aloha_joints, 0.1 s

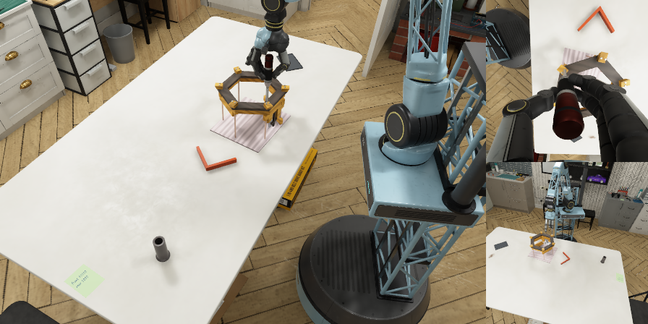R joints 69 14 43 117 -11 52 -4, 525 -269 349, 4 -1 -100, 96 -28 4, 15, tips 0 -23 174, 30 11 176, 0 15 177, -30 95 176. Torso joints 505. Base. Camera 464 934 1154, 9 -67 -73, -99 -13 0
[1.202, 0.237, 0.758, 2.036, -0.190, 0.902, -0.062, 0.10, 0.000, -0.023, 0.174, 0.030, 0.011, 0.176, 0.000, 0.015, 0.177, -0.030, 0.095, 0.176, 0.505, 0.000, 0.000, 0.000]

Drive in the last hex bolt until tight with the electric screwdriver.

[1.199, 0.234, 0.756, 2.045, -0.195, 0.891, -0.058, 0.00, 0.000, -0.003, 0.165, 0.030, -0.002, 0.170, 0.000, -0.003, 0.170, -0.030, 0.095, 0.176, 0.505, 0.000, 0.000, 0.000]
